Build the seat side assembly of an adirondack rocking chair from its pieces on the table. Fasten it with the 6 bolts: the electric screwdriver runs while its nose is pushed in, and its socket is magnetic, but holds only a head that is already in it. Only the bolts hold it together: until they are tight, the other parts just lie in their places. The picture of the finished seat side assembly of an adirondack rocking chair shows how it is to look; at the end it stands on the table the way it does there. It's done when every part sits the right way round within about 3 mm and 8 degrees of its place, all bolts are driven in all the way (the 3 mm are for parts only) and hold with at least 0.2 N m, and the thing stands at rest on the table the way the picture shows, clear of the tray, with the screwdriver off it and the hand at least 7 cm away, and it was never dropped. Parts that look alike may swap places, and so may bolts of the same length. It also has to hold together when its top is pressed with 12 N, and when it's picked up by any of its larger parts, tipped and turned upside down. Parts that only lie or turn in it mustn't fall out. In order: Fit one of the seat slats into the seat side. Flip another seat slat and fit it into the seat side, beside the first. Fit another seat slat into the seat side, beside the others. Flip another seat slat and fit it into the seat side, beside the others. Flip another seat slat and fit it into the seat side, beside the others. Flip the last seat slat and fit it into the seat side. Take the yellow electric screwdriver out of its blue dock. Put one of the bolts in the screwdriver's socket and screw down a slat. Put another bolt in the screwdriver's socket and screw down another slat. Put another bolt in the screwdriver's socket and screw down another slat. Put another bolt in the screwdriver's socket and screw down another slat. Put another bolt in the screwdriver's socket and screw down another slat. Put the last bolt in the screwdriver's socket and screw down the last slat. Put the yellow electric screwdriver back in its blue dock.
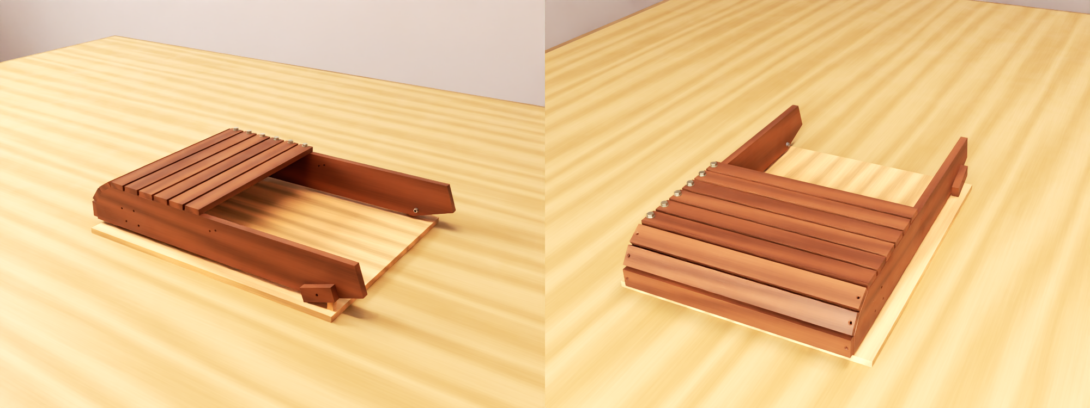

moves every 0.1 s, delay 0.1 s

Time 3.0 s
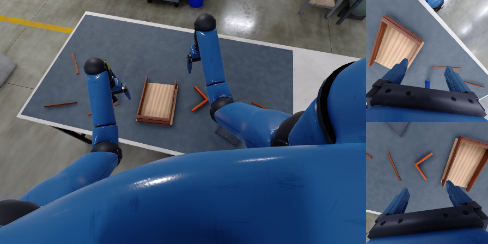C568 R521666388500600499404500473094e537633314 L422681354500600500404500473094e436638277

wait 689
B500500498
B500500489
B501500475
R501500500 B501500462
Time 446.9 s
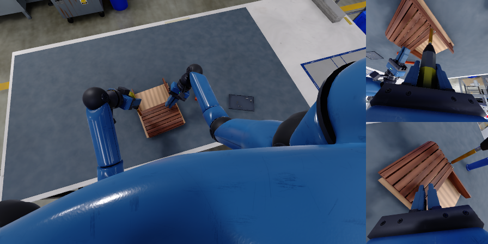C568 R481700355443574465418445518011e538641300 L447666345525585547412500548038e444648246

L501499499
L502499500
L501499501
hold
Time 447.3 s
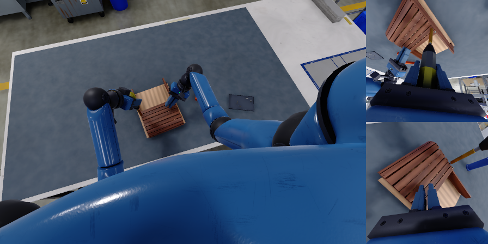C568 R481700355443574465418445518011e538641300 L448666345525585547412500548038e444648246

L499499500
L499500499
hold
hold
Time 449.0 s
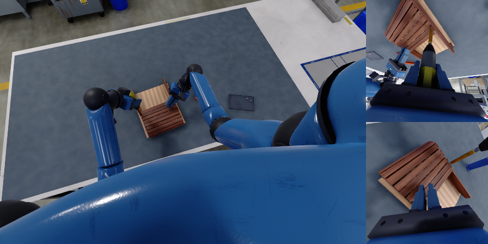C568 R481700355443574465418445518011e538641300 L448666345525585547412500548038e444648246

hold
L500500499
L500500500
hold
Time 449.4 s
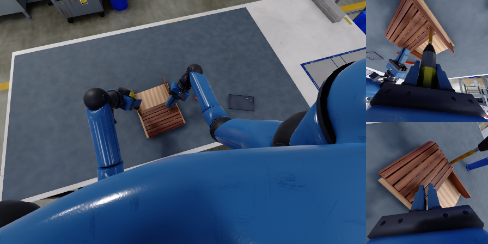C568 R481700355443574465418445518011e538641300 L448667345525585547412500548038e444649245

L499499499
hold
L500499498
hold
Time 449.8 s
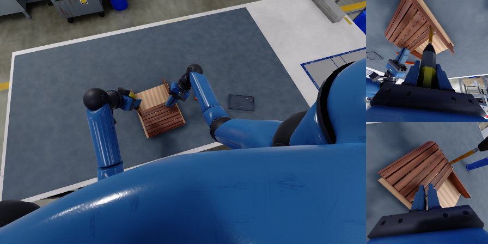C568 R481700355443574465418445518011e538641300 L447667345525585547412500548038e444649245

L501499499
L502499499
L502499500
hold
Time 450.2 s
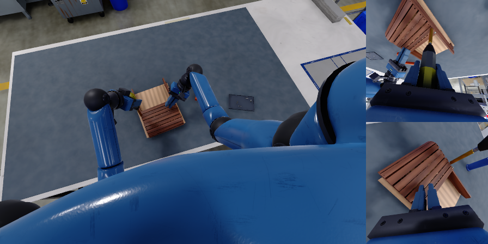C568 R481700355443574465418445518011e538641300 L448667345525585547412499548038e444649245

L500499501
L499499501
L499498500
hold
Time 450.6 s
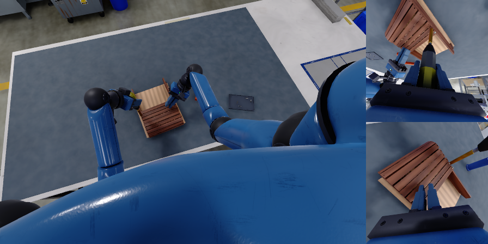C568 R481700355443574465418445518011e538641300 L448667345525585547412500548038e444648246

L499499499
hold
L500499498
L501499499
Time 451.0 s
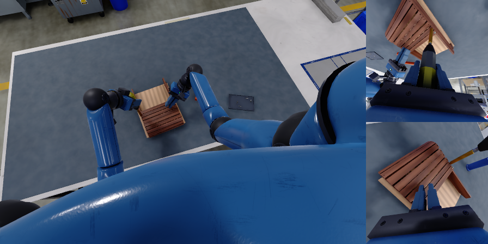C568 R481700355443574465418445518011e538641300 L447667345526585547412500548038e444649245

hold
L501499500
hold
hold
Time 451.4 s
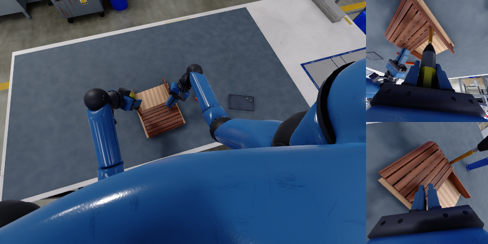C568 R481700355443574465418445518011e538641300 L448667345525585547412499548038e444649245

L500499500
hold
hold
hold
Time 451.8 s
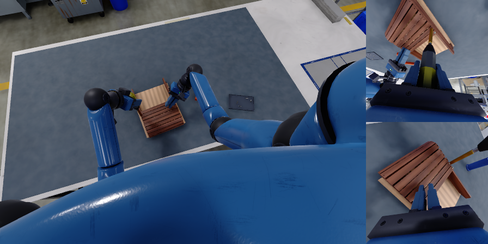C568 R481700355443574465418445518011e538641300 L448667345525585547412500548038e444649245

L500499499
hold
hold
hold
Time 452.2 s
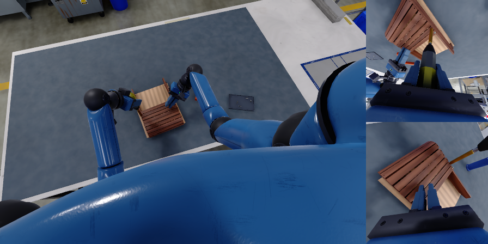C568 R481700355443574465418445518011e538641300 L448667345525585547412500548038e444649245

hold
hold
hold
hold
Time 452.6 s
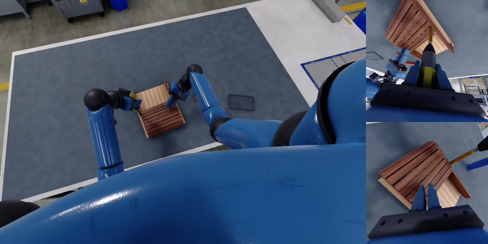C568 R481700355443574465418445518011e538641300 L448667345525585547412500548038e444649245

hold
hold
hold
hold
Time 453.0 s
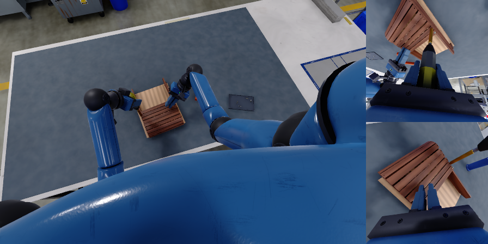C568 R481700355443574465418445518011e538641300 L448667345525585547412500548038e444649245

hold
hold
hold
hold
